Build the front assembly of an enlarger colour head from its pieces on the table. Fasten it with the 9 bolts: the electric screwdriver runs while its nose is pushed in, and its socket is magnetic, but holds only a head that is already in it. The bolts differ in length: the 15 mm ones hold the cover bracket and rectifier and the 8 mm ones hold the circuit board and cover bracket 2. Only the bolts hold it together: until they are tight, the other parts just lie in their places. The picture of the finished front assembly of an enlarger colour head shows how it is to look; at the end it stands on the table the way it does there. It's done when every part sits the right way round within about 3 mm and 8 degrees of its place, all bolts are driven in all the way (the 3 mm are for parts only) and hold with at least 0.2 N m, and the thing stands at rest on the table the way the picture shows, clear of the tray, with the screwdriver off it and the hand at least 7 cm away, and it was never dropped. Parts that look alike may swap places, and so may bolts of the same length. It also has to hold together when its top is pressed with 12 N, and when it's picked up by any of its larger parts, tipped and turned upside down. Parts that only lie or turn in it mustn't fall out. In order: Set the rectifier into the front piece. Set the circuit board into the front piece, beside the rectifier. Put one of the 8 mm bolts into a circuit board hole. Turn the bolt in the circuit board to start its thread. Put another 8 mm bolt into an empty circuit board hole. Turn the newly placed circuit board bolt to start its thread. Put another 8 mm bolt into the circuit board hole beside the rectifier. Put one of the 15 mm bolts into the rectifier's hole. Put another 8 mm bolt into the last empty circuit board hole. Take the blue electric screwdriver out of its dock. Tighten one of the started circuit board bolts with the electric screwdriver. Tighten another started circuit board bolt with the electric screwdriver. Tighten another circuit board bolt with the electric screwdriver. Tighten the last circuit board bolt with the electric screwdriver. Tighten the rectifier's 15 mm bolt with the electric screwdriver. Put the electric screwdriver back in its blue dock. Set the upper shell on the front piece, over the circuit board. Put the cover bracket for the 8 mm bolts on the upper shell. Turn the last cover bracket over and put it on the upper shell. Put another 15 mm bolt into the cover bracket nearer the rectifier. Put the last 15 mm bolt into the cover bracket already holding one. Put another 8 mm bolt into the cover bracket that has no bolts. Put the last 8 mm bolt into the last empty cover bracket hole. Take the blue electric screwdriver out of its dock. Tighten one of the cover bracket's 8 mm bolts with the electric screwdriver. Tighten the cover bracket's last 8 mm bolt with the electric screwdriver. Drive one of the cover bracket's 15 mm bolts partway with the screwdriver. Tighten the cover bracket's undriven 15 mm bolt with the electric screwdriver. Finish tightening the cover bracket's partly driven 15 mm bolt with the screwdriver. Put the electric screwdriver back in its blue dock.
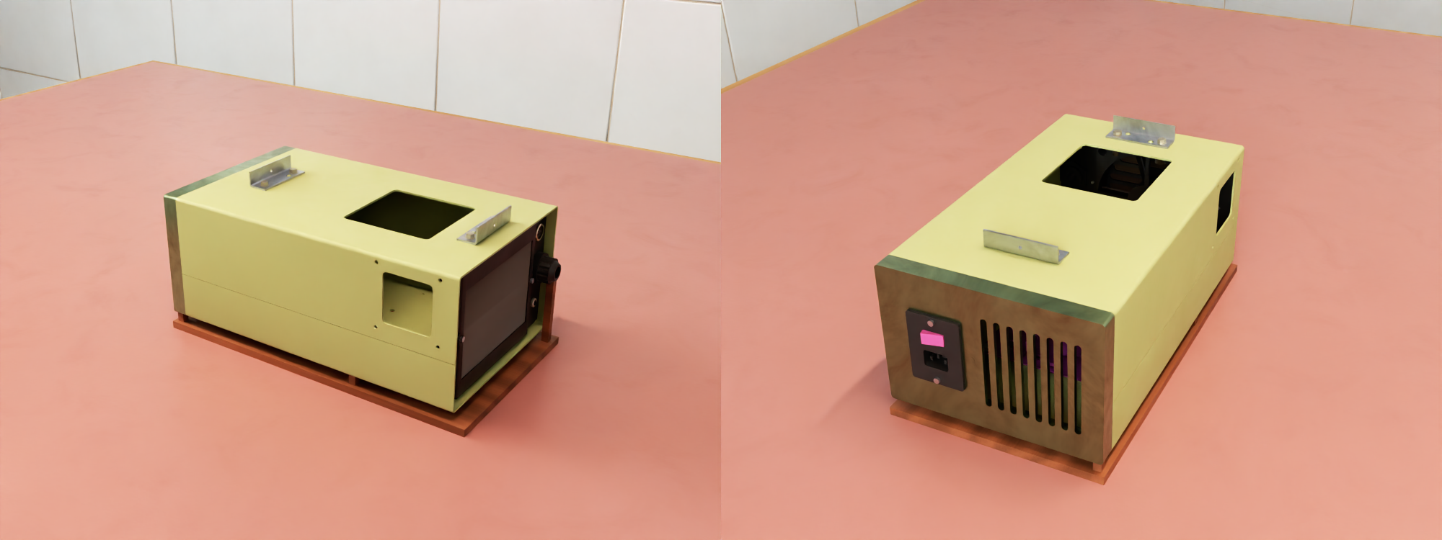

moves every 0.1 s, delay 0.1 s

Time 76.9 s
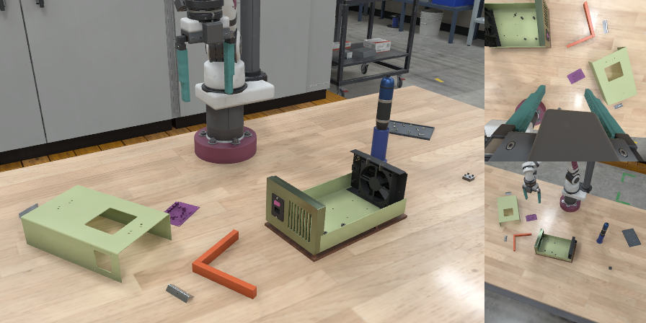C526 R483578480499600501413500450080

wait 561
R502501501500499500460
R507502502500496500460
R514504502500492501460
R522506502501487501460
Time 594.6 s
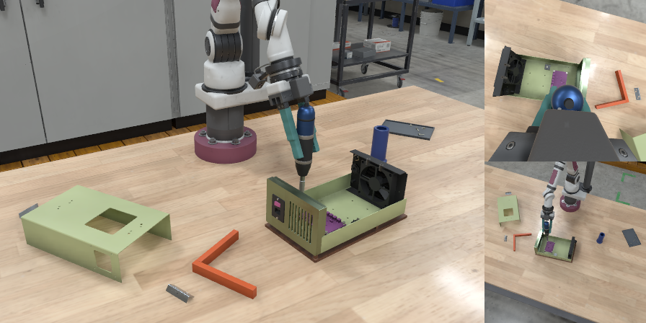C526 R531603468526591469423500436033

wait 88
R499501501
R498505501
R498507501
R499507501
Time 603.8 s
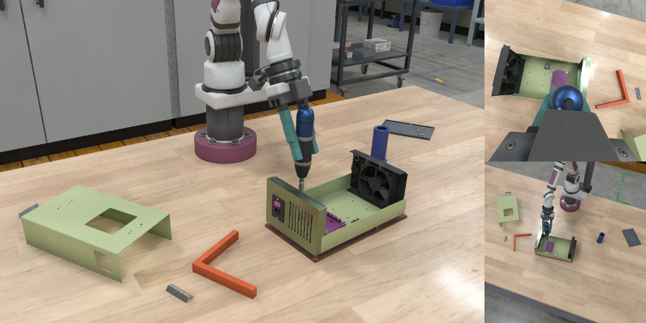C526 R530605469526591469423500436033

R500505501
R500505500
R500505500
R499506500
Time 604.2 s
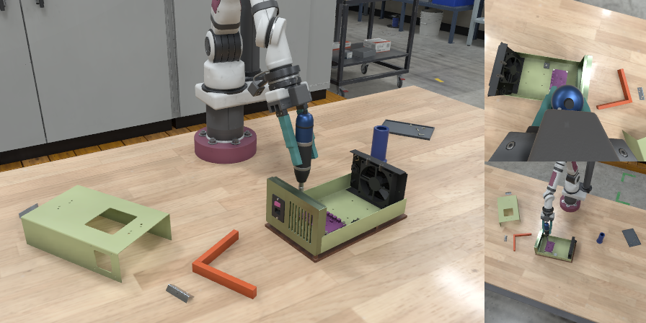C526 R530607469526591469423500436033

R499505500
R500504500
hold
R500504500
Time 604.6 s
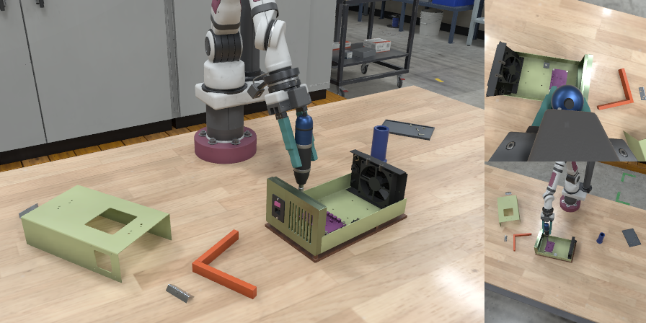C526 R530608469526591469423500436033

hold
hold
R500504500
hold
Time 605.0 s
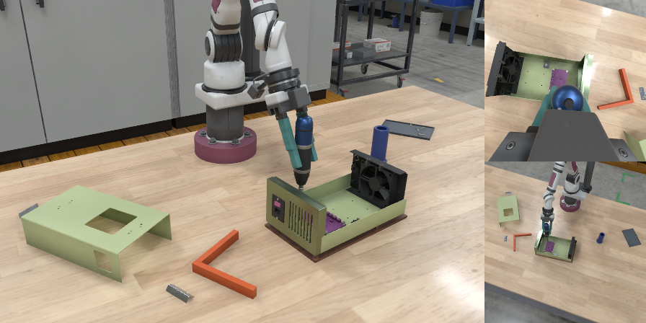C526 R530608469526591469423501436033

hold
R500504500
hold
hold
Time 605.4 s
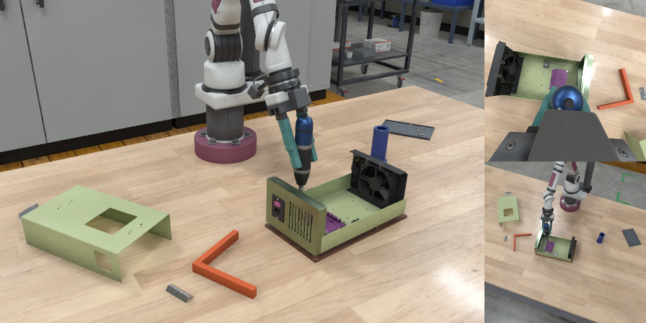C526 R530608469526591469423501436033

R500504500
hold
hold
R500504500
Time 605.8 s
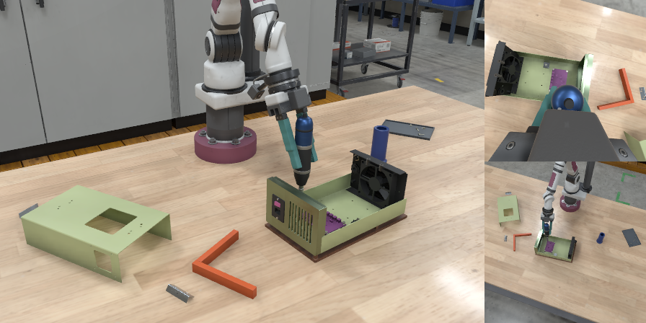C526 R530609469526591469423501436033

hold
hold
R500504500
hold
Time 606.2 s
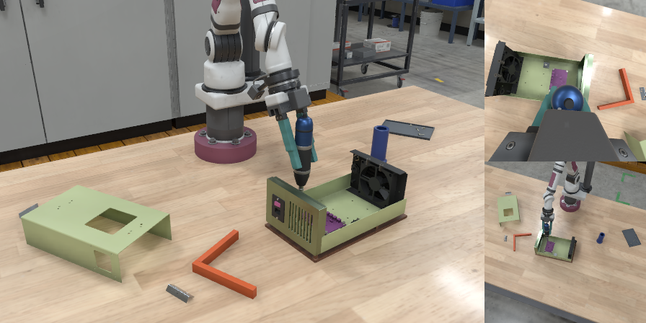C526 R530609469526591469423501436033

hold
R500504500
hold
hold
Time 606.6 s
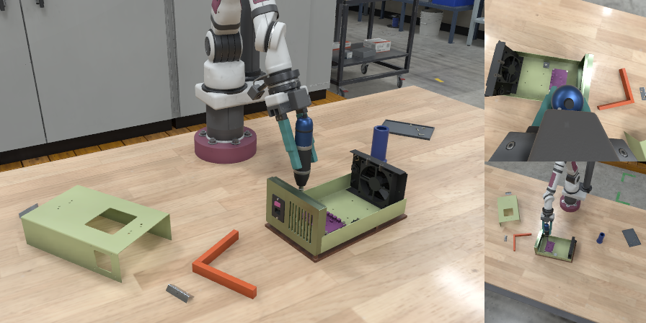C526 R530609469526591469423500436033

R500504500
hold
hold
R500505500
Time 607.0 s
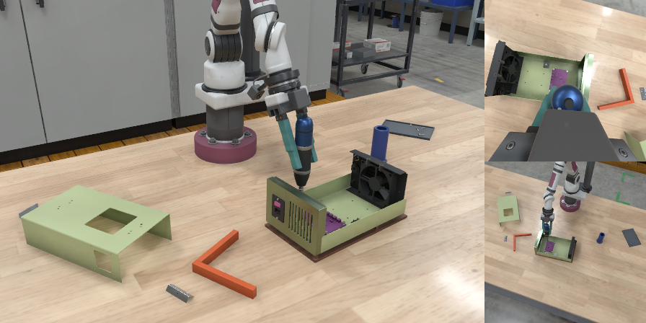C526 R530609469526591469423501436033

hold
R500504500
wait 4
R500505500
hold
hold
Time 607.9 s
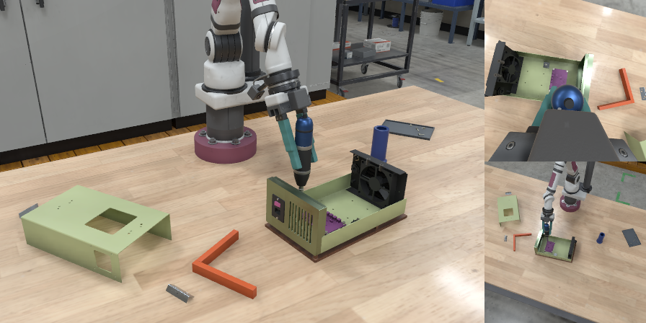C526 R530609469526591469423501436033

hold
hold
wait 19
R500501500
R500495500
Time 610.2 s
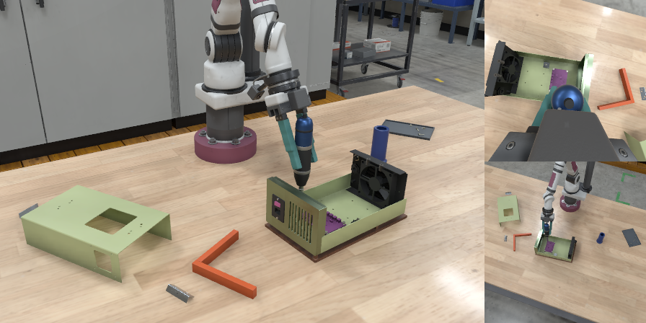C526 R530609469526591469423501436033

R503488503500499501500
R508482506500497500500
R517480511500493500500
R526485517500488500500
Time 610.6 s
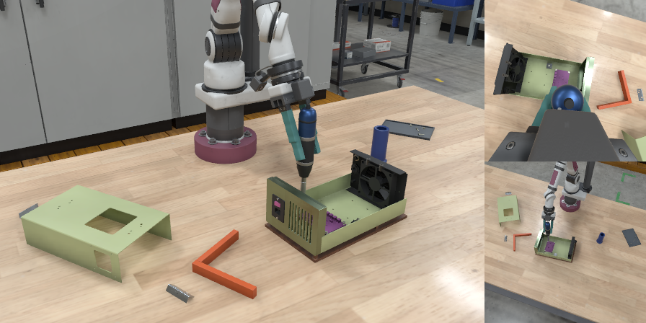C526 R534603471527592470426500433033

R525494517500488499500
R517502512500492499500
R508505506500496499500
hold
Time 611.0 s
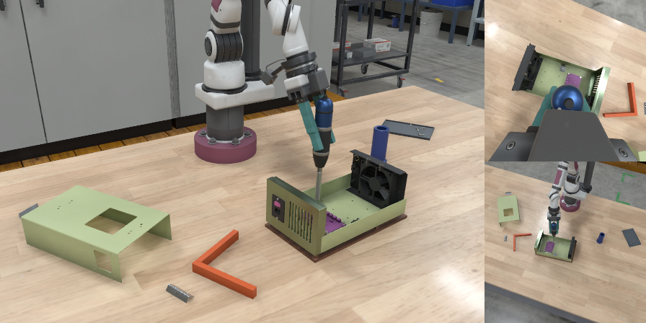C526 R541603476531591473435500424033

hold
hold
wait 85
R500500500
R499503500
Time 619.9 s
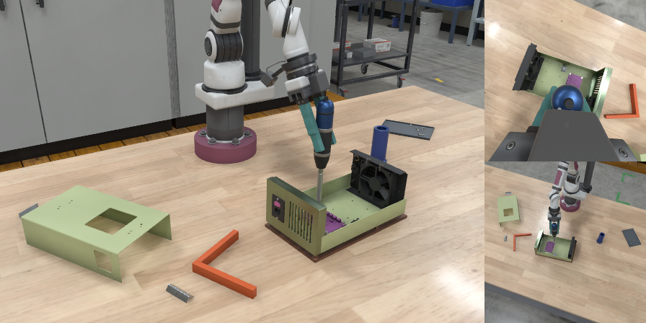C526 R541603476531591473435500424033

R499505500
R499506500
R499506500
hold
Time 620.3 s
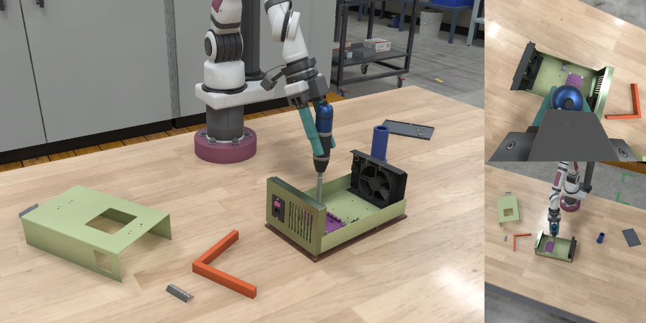C526 R541606476531591473435500424033

hold
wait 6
R500500501
hold
R500499501
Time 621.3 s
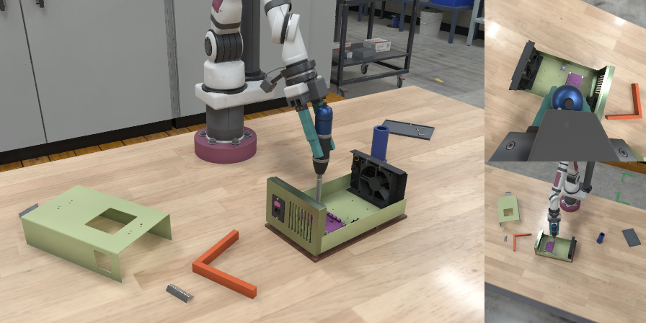C526 R541606476531591473435500424033

hold
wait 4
R499500500
R499503500
R500505500
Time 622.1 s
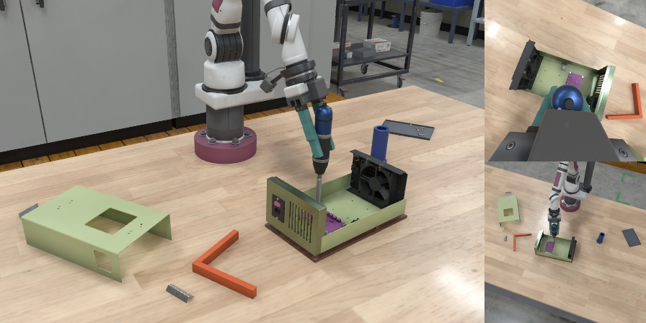C526 R541607476531591473435500424033

R500505500
R500505500
R500505500
hold
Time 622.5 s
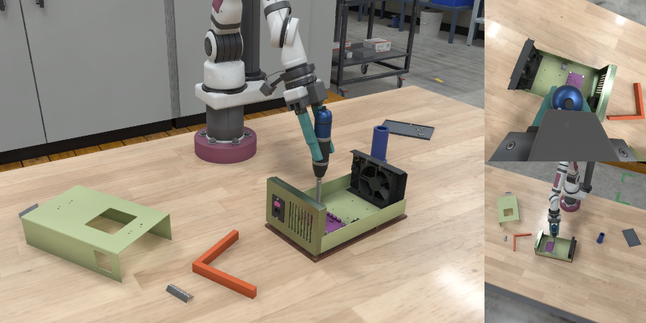C526 R541608476531591474435500424033

hold
R500503500
hold
R500504500
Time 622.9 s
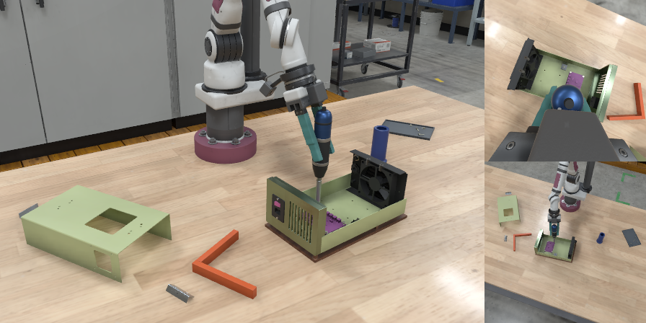C526 R541608477531591474435500424033

hold
hold
hold
hold
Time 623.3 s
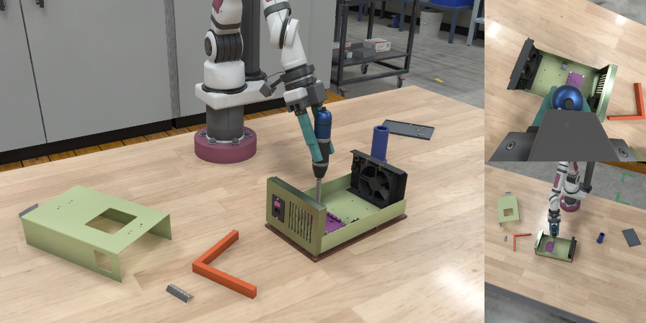C526 R541608476531591474435500424033

R500504500
hold
hold
hold
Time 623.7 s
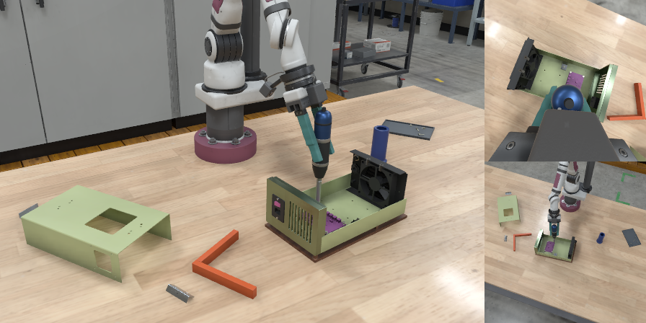C526 R541608476532591474435500424033

hold
hold
R500504500
hold
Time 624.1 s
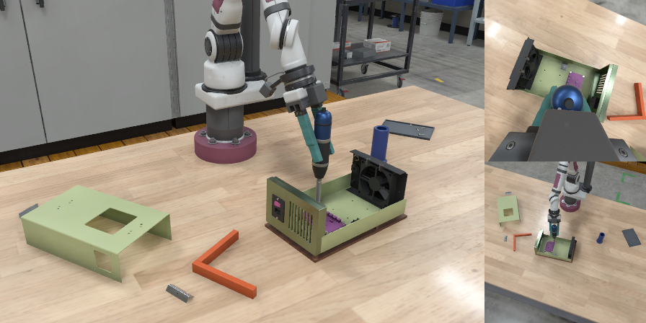C526 R541608476531591474435500424033

hold
hold
R500504500
hold
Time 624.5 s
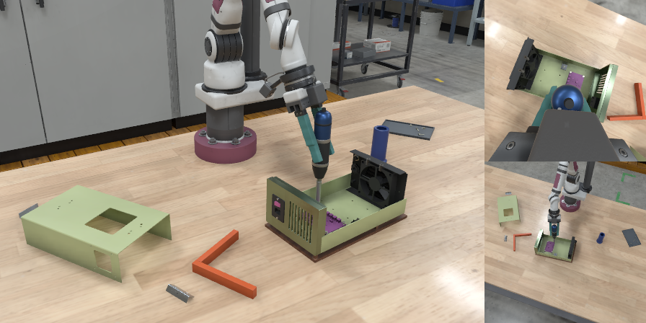C526 R541609477531591474435500424033

R500504500
hold
R500504500
hold
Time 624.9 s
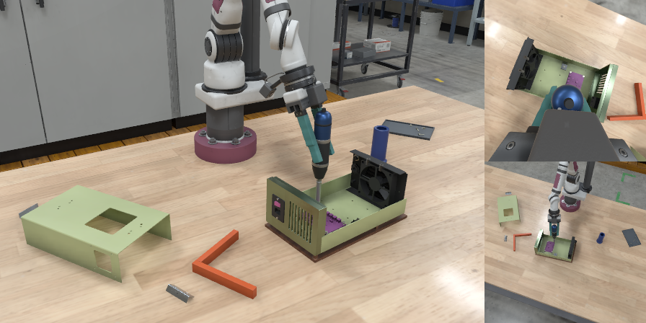C526 R541609477531591474435500424033

R500504500
hold
R500505500
hold
